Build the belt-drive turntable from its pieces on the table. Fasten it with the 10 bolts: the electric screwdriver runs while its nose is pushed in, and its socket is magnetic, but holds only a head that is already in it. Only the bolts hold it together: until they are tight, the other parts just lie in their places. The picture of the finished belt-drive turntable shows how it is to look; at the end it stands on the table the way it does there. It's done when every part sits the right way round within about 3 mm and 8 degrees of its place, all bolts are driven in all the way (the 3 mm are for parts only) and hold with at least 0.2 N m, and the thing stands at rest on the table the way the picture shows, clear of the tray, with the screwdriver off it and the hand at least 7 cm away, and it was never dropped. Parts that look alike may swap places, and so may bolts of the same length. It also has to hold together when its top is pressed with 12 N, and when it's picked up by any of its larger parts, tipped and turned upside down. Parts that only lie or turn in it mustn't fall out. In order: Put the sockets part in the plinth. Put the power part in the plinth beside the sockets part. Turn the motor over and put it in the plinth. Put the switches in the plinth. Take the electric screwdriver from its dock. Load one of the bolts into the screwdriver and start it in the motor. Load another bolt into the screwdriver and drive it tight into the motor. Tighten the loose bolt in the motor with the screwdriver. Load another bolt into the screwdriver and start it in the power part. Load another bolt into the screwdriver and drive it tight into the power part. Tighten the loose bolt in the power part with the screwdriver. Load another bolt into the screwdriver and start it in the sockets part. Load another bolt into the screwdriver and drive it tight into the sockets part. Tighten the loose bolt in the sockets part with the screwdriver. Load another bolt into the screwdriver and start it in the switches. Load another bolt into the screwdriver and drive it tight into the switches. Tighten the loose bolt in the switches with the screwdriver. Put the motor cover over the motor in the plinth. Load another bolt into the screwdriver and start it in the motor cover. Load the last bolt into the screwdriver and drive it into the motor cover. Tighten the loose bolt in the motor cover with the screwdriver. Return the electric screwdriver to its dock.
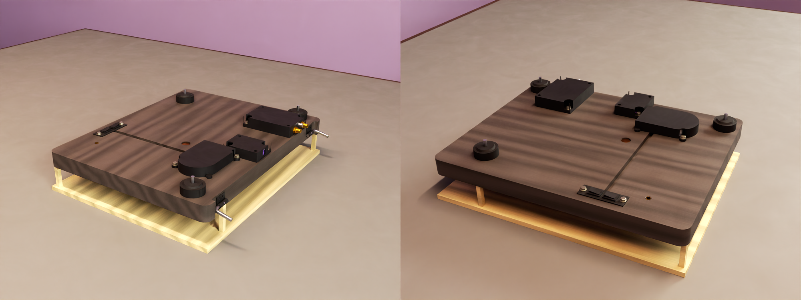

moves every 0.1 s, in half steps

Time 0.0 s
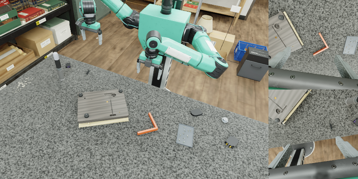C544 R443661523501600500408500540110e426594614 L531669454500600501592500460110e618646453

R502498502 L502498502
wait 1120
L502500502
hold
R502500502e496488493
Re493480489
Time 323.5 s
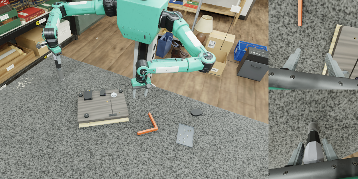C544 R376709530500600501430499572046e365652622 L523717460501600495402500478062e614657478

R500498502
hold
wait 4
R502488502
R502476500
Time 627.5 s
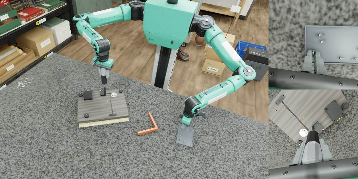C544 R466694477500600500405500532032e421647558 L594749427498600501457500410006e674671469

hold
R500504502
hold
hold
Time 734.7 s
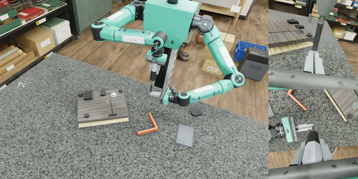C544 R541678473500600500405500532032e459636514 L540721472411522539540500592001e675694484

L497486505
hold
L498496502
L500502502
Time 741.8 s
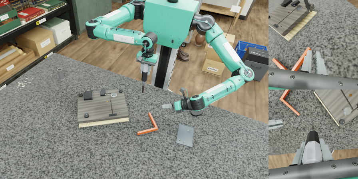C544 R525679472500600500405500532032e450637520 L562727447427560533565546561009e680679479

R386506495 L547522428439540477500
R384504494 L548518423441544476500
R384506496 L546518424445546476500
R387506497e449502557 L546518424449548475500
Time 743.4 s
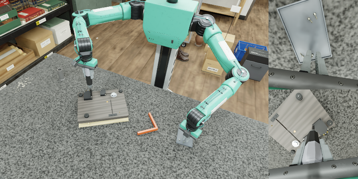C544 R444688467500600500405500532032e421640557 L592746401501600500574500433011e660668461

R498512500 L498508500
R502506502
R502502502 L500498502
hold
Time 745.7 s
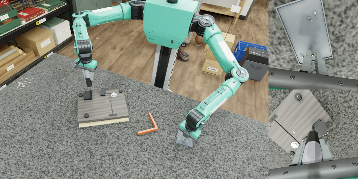C544 R444690467500600500405500532032e421641557 L592746401500600500574500433011e660668461

hold
hold
hold
hold
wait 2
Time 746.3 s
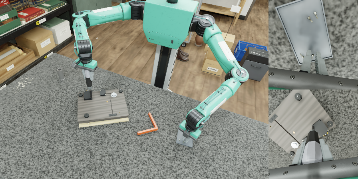C544 R444690467500600500405500532032e421641557 L592746401500600500574500433011e660668461

hold
hold
hold
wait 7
L500502502
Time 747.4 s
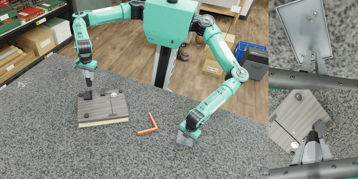C544 R444690467500600500405500532032e421641557 L592746401500600500574500433011e660668461

L500506500500498500500
L500508500
L498508500
L498508502
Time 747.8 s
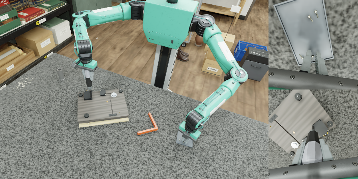C544 R444690467500600500405500532032e421641557 L591748401500600500575500434011e659669461

L500506502
hold
L500498502
hold
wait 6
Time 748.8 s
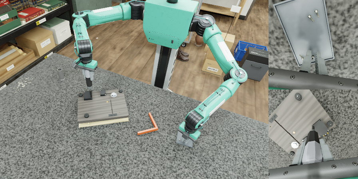C544 R444690467500600500405500532032e421641557 L591749401501600500575500434011e658669461

hold
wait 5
L502498502500500500489
hold
hold
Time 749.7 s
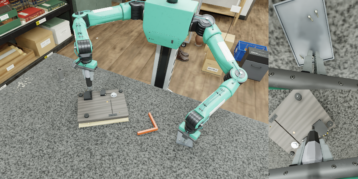C544 R444690467500600500405500532032e421641557 L591749401501600501575500434006e658669461

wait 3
L501496504
L503488505
L504480509
L508486517
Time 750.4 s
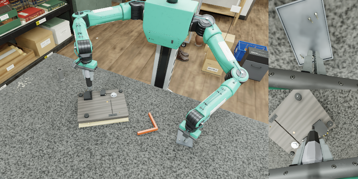C544 R444690467500600500405500532032e421641557 L592747402501600500575500433006e660669462

L511498522
L510510516
L504512507
hold
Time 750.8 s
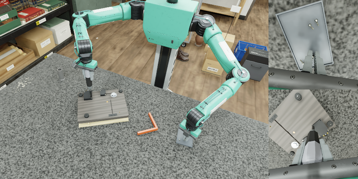C544 R444690467500600500405500532032e421641557 L593748404501600501575500434006e662669463

L500500502500500500515
L500498502500500500505
hold
hold
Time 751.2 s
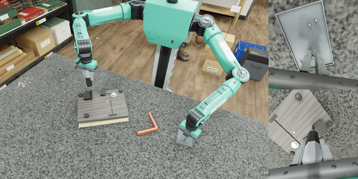C544 R444690467500600500405500532032e421641557 L593749404501600501575500434011e662669463

hold
hold
L500496502
L500490500498500502500
L497484495
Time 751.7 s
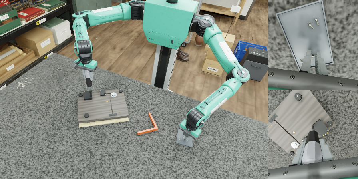C544 R444690467500600500405500532032e421641557 L593748404500600500575500434011e662669463

L489486488497500503500
L482492484
L487496489
L495496495498500500500
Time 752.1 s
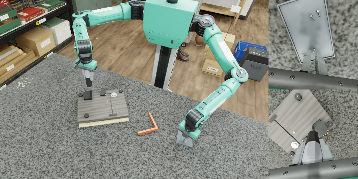C544 R444690467500600500405500532032e421641557 L590747401499600499575500434011e660669462

hold
L503498503500500500497
L502498502500500500500
hold
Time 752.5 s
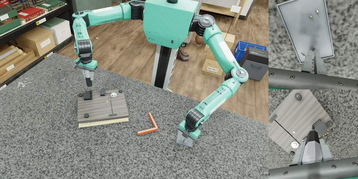C544 R444690467500600500405500532032e421641557 L591747401499600499575500433006e660669462

L500498502
hold
hold
L500498502
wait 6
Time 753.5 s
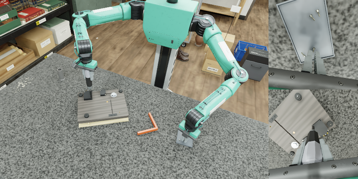C544 R444690467500600500405500532032e421641557 L590747401499600499575500433006e660669462

hold
hold
hold
hold
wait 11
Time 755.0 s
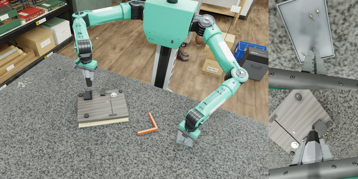C544 R444690467500600500405500532032e421641557 L590747401499600499575500433006e660669462

hold
hold
L501502504
L501504504
L501506504
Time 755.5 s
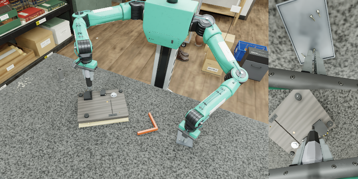C544 R444690467500600500405500532032e421641557 L590747401499600499575500433006e660669462

L502506502
L502506502
L500504502
L500502502
hold
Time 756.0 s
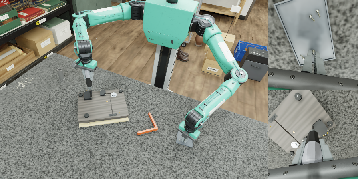C544 R444690467500600500405500532032e421641557 L591749401499600499575500433006e659670462

L500498502
hold
hold
hold
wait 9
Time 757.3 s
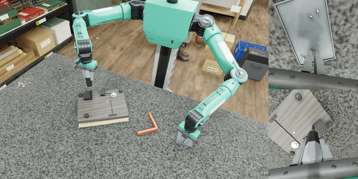C544 R444690467500600500405500532032e421641557 L591749401499600499575500433006e659670462

hold
hold
hold
hold
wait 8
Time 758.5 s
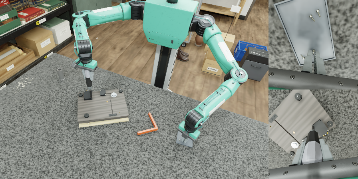C544 R444690467500600500405500532032e421641557 L591749401499600499575500433006e659670462

hold
hold
hold
hold
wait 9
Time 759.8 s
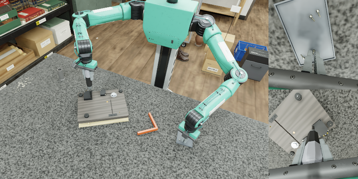C544 R444690467500600500405500532032e421641557 L591749401499600499575500433006e659670462

hold
hold
hold
hold
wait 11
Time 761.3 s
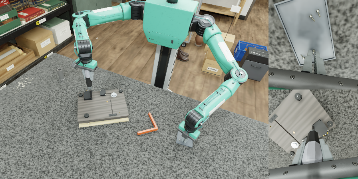C544 R444690467500600500405500532032e421641557 L591749401499600499575500433006e659670462

hold
hold
hold
hold
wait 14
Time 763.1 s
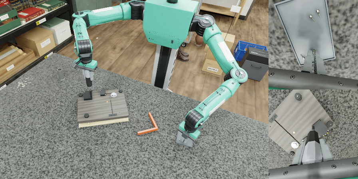C544 R444690467500600500405500532032e421641557 L591749401499600499575500433006e659670462

hold
hold
hold
hold
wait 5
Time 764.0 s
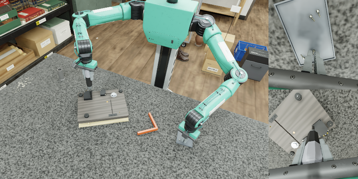C544 R444690467500600500405500532032e421641557 L591749401499600499575500433006e659670462

hold
hold
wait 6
R502498502
R502500502
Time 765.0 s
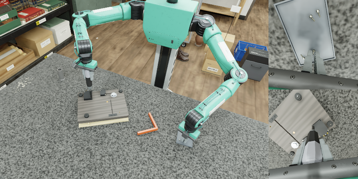C544 R444691467500600500405500532032e421641557 L591749401499600499575500433006e659670462

R502500502
R502498502
R502498502
R500498502
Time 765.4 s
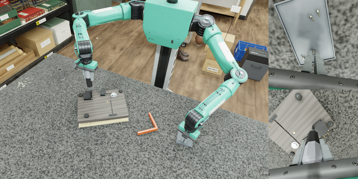C544 R444691467500600500405500532032e421642557 L591749401499600499575500433006e659670462

R500498502
hold
R501496504
R501496506
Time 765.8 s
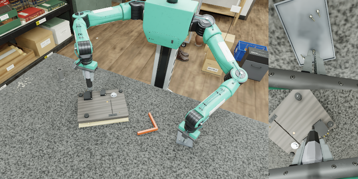C544 R444692467500600500405500532032e421642557 L591749401499600499575500433006e659670462

hold
R500496502
hold
R502496502
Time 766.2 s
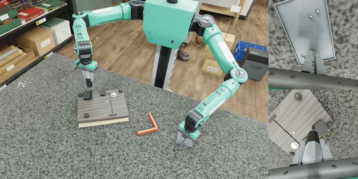C544 R444692467500600500405500532032e421642557 L591749401499600499575500433006e659670462

R502498502
R502498502
hold
R500498502
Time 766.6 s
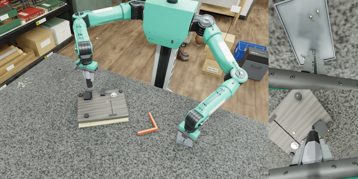C544 R444692467500600500405500532032e421642557 L591749401499600499575500433006e659670462

hold
hold
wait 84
R503498503
R503502503
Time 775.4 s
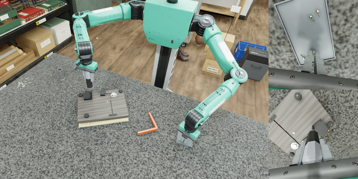C544 R444693467500600500405500532032e421642557 L591749401499600499575500433006e659670462

R500504502
R500504502
R500506502
hold
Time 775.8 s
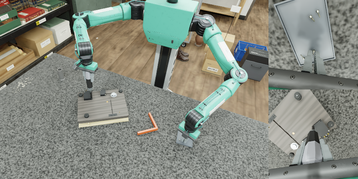C544 R444693467500600500405500532032e421643557 L591749401499600498575500433006e659670462

hold
R500504502
hold
R500506502
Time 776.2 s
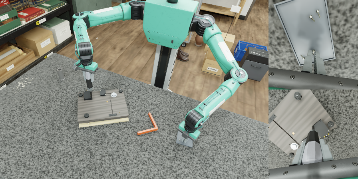C544 R444694467500600500405500532032e421643557 L591749401499600499575500433006e659670462

hold
hold
hold
hold
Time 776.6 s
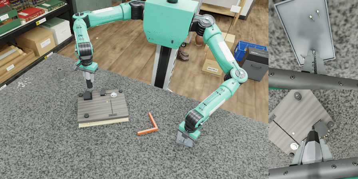C544 R444694467500600500405500532032e421643557 L591749401499600498575500433006e659670462

hold
hold
R501504504
R501506504
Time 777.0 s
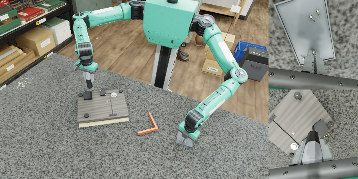C544 R444694467500600500405500532032e421643557 L591749401499600499575500433006e659670462

hold
hold
R500504502
hold
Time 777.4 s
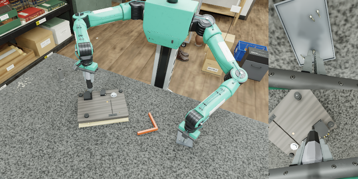C544 R444694467500600500405500532032e421643557 L591749401499600498575500433006e659670462

hold
hold
R500504502
hold
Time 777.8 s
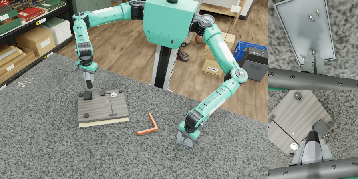C544 R444694467500600500405500532032e421643557 L591749401499600498575500433006e659670462

hold
R500504502
hold
hold
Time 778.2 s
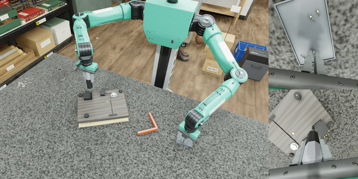C544 R444694467500600500405500532032e421643557 L591749401499600498575500433006e659670462

R500504502
hold
R502504502
hold
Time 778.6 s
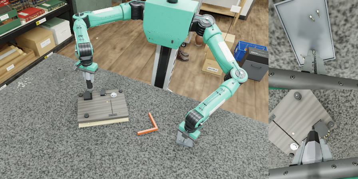C544 R444694467500600500405500532032e421643557 L591749401499600498575500433006e659670462

R500506502
hold
hold
hold
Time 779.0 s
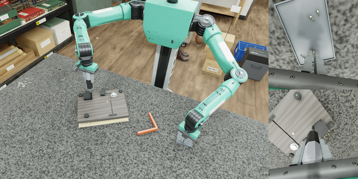C544 R444695467500600500405500532032e421643557 L591749401499600498575500433006e659670462

hold
hold
R500500502
R502494502
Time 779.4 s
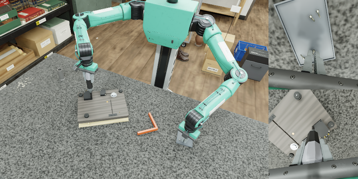C544 R444695467500600500405500532032e421643557 L591749401499600498575500433006e659670462

R502492502
hold
hold
hold
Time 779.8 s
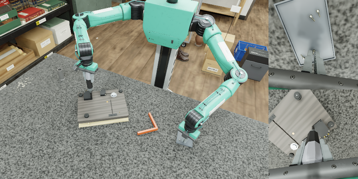C544 R444694467500600501405500532032e421643557 L591749401499600499575500433006e659670462

hold
hold
hold
R500494502
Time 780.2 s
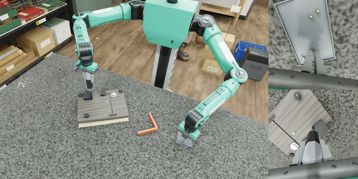C544 R444694467500600500405500532032e421643557 L591749401499600498575500433006e659670462

R502482502
R499466504
R482462520
R462474539
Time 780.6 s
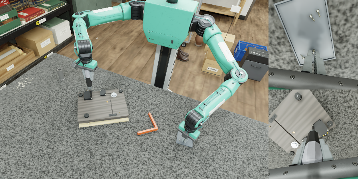C544 R444690467500600500405500532032e420641558 L591749401499600499575500433006e659670462

R450488550
R450494550e482494547
R458498542
R470496531
